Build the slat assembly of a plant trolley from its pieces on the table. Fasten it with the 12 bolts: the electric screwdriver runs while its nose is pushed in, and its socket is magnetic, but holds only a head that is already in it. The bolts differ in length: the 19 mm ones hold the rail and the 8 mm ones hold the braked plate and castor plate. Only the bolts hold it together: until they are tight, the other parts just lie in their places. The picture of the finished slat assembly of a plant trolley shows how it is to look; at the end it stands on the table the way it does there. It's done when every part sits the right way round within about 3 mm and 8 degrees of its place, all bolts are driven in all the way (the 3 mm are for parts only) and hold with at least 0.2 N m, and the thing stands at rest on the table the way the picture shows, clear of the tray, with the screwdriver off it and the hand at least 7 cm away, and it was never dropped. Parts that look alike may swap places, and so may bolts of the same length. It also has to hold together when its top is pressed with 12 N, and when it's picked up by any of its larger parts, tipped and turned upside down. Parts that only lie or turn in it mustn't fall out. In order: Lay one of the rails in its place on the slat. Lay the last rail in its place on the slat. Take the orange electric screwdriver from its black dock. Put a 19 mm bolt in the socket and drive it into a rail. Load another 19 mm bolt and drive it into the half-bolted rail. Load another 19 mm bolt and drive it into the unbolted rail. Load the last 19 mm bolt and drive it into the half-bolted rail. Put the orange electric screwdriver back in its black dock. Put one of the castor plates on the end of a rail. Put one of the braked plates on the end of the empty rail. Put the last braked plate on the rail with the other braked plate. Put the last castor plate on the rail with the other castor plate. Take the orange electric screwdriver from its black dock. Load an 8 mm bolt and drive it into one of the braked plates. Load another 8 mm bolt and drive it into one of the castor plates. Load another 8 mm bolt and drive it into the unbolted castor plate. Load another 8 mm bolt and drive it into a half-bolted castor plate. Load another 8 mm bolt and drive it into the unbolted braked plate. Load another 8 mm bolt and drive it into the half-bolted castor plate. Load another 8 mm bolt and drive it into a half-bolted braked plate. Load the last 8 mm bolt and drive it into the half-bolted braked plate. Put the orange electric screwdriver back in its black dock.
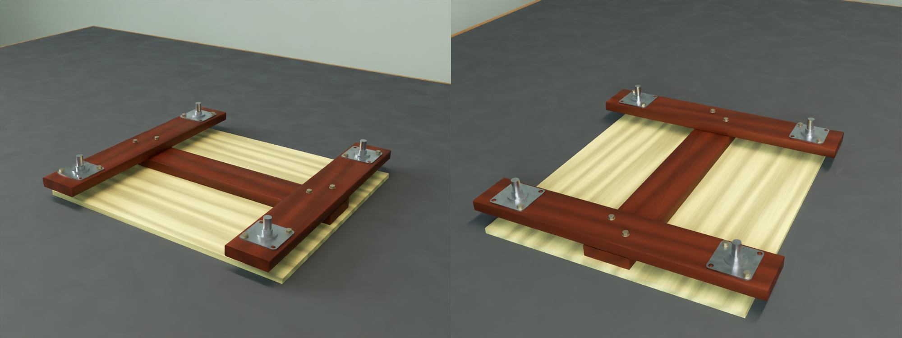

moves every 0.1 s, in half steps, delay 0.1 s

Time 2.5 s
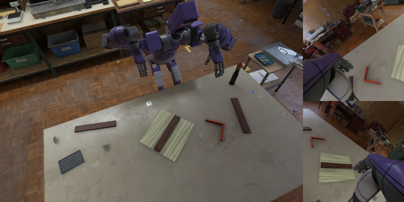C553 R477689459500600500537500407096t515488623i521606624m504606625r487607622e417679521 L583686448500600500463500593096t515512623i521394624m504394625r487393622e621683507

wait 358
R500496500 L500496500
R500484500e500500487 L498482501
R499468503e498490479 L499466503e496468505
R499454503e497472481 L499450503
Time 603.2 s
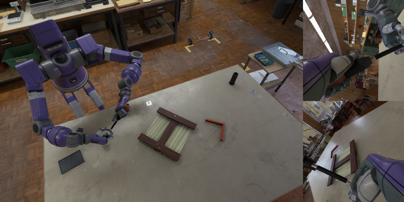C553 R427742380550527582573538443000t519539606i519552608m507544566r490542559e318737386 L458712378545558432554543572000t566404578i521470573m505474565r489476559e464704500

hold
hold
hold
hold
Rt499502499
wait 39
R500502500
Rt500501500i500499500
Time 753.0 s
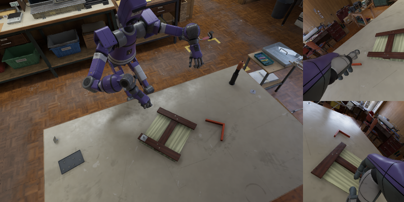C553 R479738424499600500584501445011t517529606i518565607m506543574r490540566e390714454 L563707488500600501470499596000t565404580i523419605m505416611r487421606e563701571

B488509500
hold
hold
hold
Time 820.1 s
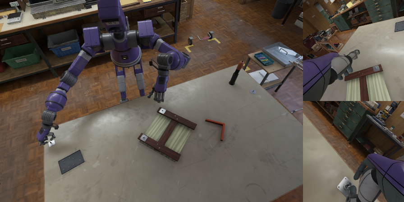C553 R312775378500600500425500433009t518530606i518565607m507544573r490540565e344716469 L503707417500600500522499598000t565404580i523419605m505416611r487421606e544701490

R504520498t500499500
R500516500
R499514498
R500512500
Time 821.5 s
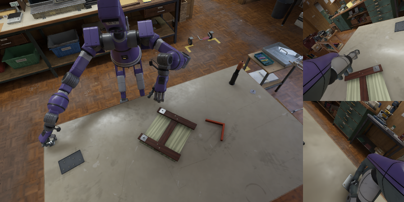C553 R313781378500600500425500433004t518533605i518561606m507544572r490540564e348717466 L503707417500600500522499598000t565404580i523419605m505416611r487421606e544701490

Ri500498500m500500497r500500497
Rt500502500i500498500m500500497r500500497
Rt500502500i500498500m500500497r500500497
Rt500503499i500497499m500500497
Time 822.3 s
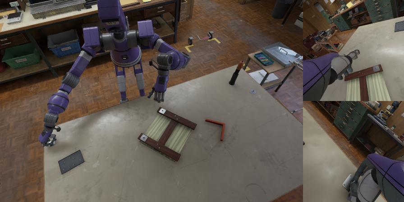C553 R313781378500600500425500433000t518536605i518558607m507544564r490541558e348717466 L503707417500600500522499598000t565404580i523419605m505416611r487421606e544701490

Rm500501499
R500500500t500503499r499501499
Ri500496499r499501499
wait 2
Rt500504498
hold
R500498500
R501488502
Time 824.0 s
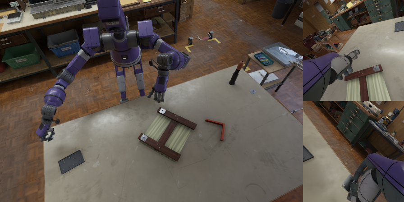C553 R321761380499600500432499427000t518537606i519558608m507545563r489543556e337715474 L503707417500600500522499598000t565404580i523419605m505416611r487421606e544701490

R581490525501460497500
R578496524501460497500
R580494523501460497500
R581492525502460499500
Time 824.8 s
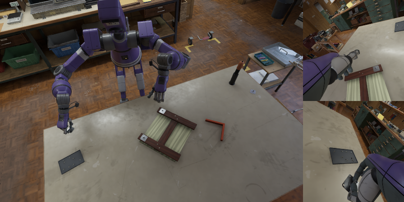C553 R353756390499600501479501402000t518537606i519558608m507545563r489543556e329716484 L503707417500600501522499598000t565404580i523419605m505416611r487421606e544701490

R584470526500460500500
R583470529501460497500
R581466530501462497500
R582466527502462499500
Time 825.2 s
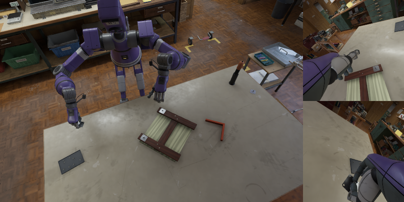C553 R373749397499600500511500401000t518537606i519558608m507545563r489543556e329714483 L503708417500600501522499598000t565404580i523419605m505416611r487421606e544701490

R580468523502464499500
R572468521500470500500
R563470521500474500500
R552476518502482499500
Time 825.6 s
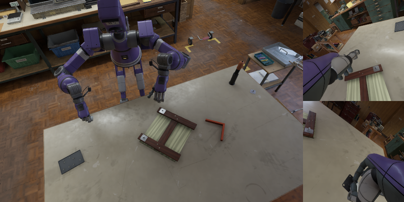C553 R389742402499600500536501407000t518537606i519558608m507545563r489543556e333714479 L503707417500600501522499598000t565404580i523419605m505416611r487421606e544701490

R540482511502490499500
R526488507500494500500
R514492504
hold
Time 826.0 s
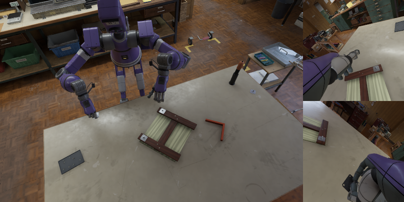C553 R398738405499600501545501411000t518537606i519558608m507545563r489543556e336715475 L503707417500600500522499598000t565404580i523419605m505416611r487421606e544701490

R501500502
hold
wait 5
B500503501
B500507503
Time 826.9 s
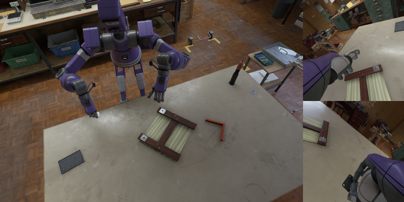C553 R399738406499600501545501411000t518537606i519558608m507545563r489543556e336715475 L503707417500600500522499598000t565404580i523419605m505416611r487421606e544701490

B500511504
B500514506
B500518507
B500521509
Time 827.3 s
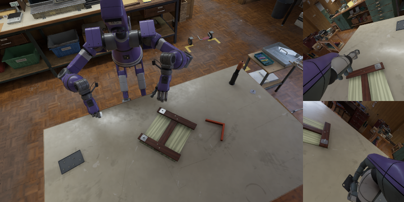C553 R404738406499600501546501411000t518537606i519558608m507545563r489543556e341715474 L508707418500600500521499598000t565404580i523419605m505416611r487421606e549701492

B499524510
B499527511
B500530512
B500531512
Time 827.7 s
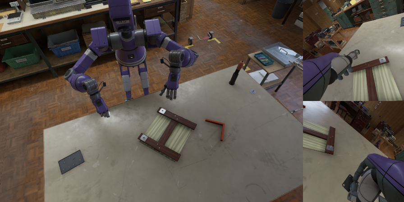C553 R416738406499600501549501413000t518537606i519558608m507545563r489543556e354715473 L520707421500600501518499598000t565404580i523419605m505416611r487421606e561701497

B500534514
B499536514
B499538515
B499538515
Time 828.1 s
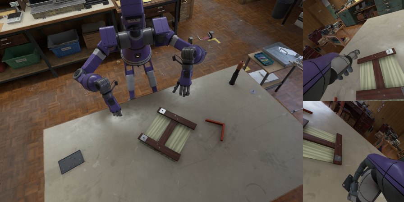C553 R439738408499600501552501415000t518537606i519558608m507545563r489543556e371715472 L541707427500600501514499599000t565404580i523419605m505416611r487421606e577701504

B499539516
B499540517
B500539516
B500539516
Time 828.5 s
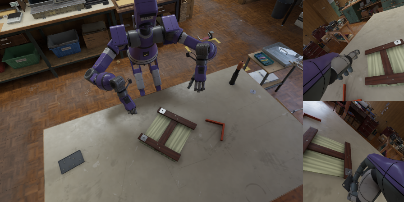C553 R462738411499600500556501417000t518537606i519558608m507545563r489543556e391715472 L564707435500600501509499600000t565404580i523419605m505416611r487421606e596701513

B499539516
B499538515
B499535514
B500534514
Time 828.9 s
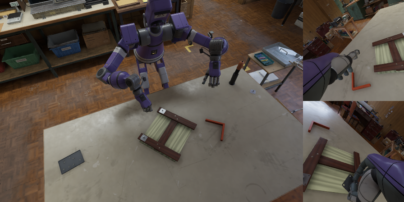C553 R485738415499600500560501420000t518537606i519558608m507545563r489543556e411715472 L586707444500600501505499600000t565404580i523419605m505416611r487421606e614701523

B500532513
B500530512
B499527511
B499524510
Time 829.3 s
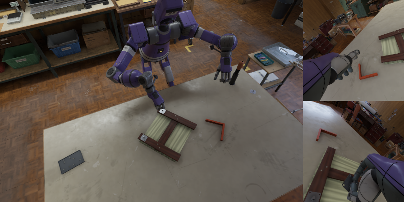C553 R502738418499600500563501422000t518537606i519558608m507545563r489543556e428715473 L601707451500600501501499600000t565404580i523419605m505416611r487421606e628701532

B500521508
B500518507
B500514506
Ri501495497 B500511505
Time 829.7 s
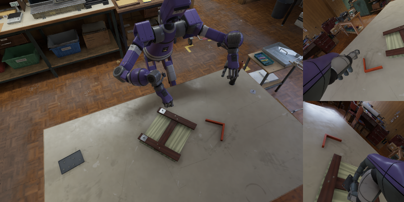C553 R516738422499600500565501424000t518537606i519558608m507545563r489543556e439715474 L615707457500600500498500600000t565404580i523419605m505416611r487421606e638701538

B500507503
B500504501
hold
hold
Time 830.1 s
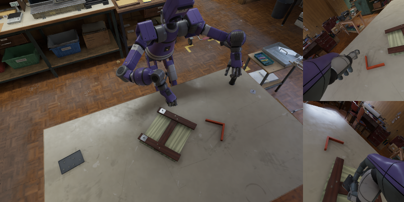C553 R521738423499600500566501425000t518537606i519558607m507545563r489543556e443715475 L619707460500600501497499600000t565404580i523419605m505416611r487421606e641701541

hold
hold
hold
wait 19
R504504498500502500500
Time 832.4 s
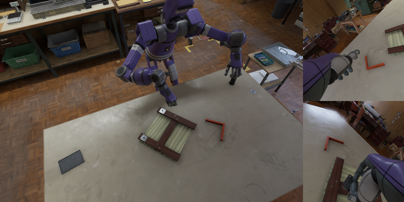C553 R521738423499600500566501425000t518537606i519558607m507545563r489543556e443715475 L619707460500600501497499600000t565404580i523419605m505416611r487421606e641701541

R509510495500506500500
R514516493500514500500
R519520490500520500500
R524524485498528501500
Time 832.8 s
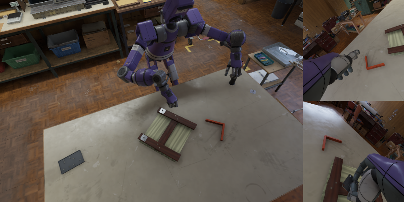C553 R523740422499600500560501420000t518537606i519558607m507545563r489543556e445716474 L619707460500600501497499600000t565404580i523419605m505416611r487421606e641701541

R527526483497532499500
R528530485497536499500
R528532485498538501500
R530532484498536501500
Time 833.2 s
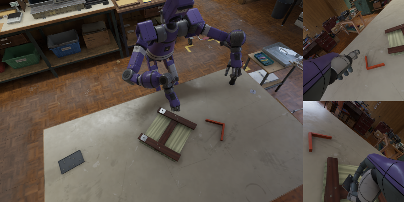C553 R529746418499600500539500408000t518537606i519558607m507545563r489543556e453720473 L619707460500600501497499600000t565404580i523419605m505416611r487421606e641701541

R531532481498536501500
R531534481498538501500
R531532481498538501500
R533528481498538501500
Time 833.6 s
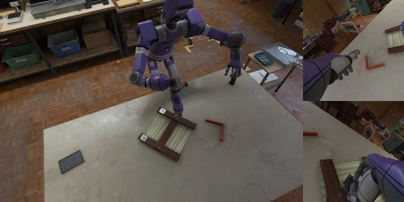C553 R535753414499600499512499401000t518537606i519557607m507545563r489543556e465725471 L619707460500600501497499600000t565404580i523419605m505416611r487421606e641701541

R534520482498536501500
R532514483498536501500
R532514483496536502500
R530518484496532502500
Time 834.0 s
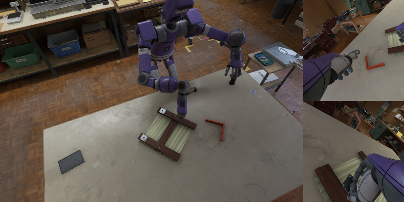C553 R542757411498600499485499401000t518537606i519557607m507545563r489543556e479727470 L619707460500600501497499600000t565404580i523419605m505416611r487421606e641701541

R528522485498526501500
R520532487500520500500e543494500
R515538490500514500500
R509530491i500496498
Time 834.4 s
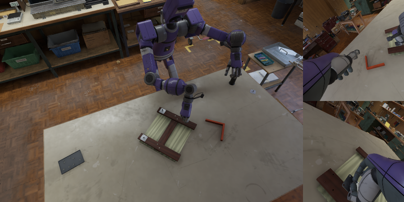C553 R547763407497600499467498406000t518537606i519557607m507545563r489543556e491726471 L619707460500600501497499600000t565404580i523419605m505416611r487421606e641701541

R507520496498502501500
R502510499
hold
hold
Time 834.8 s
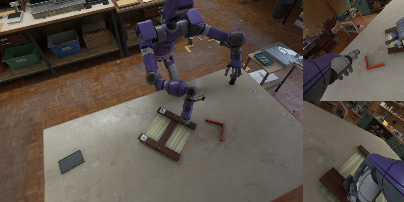C553 R548767407496600498465497406000t518537606i518557607m507545563r489543556e494726471 L619707460500600501497499600000t565404580i523419605m505416611r487421606e641701541

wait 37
R504502498
R509504495
R519506492
R528508490500498500500
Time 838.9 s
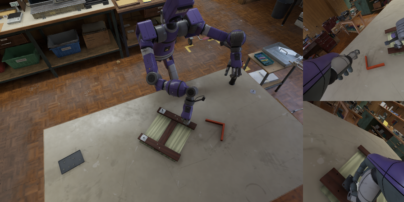C553 R549767406496600498465497406000t518537606i518557607m507545563r489543556e495726471 L619707460500600501497499600000t565404580i523419605m505416611r487421606e641701541

R530510489
R525512491
R516512496
R508510498
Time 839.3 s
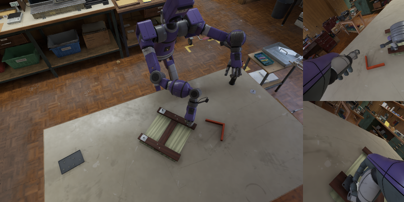C553 R555770404496600498466497406000t518537606i518557607m507545563r489543556e502724472 L619707460500600501497499600000t565404580i523419605m505416611r487421606e641701541

R502508499
R500508500
R500506500
R501504497500498500500
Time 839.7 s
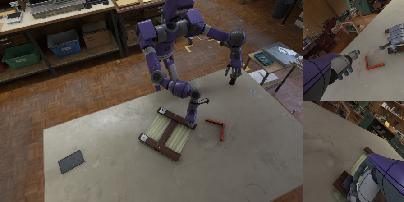C553 R556772404496600498466497406000t518537606i518557607m507545563r489543556e504724472 L619707460500600501497499600000t565404580i523419605m505416611r487421606e641701541

R502502499500496500500
R503500501500494500500
R501502502500494500500
R499500503
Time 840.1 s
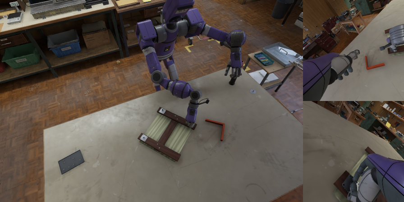C553 R556772404496600498469497405000t518537606i518557607m507545563r489543556e504724473 L619707460500600501497499600000t565404580i523419605m505416611r487421606e641701541

R496502502500502500500
R496502500500506500500
R497502499500508500500
R499500498500510500500
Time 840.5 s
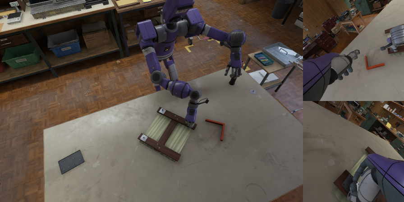C553 R556772404496600498468497405000t518537606i518557607m507545563r489543556e503724473 L619707460500600501497499600000t565404580i523419605m505416611r487421606e641701541

R501500497500508500500
R504502498
R502502499500498500500
R501502502500494500500
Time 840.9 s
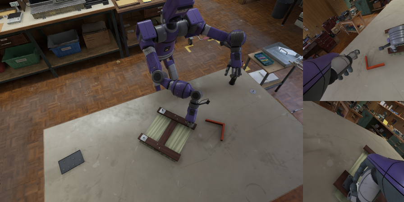C553 R556772404496600498463497407000t518536606i518557607m507545563r489543556e505724473 L619707460500600501497499600000t565404580i523419605m505416611r487421606e641701541

R499502503500492500500
R498502501500490500500
R498502501500492500500
R499502498
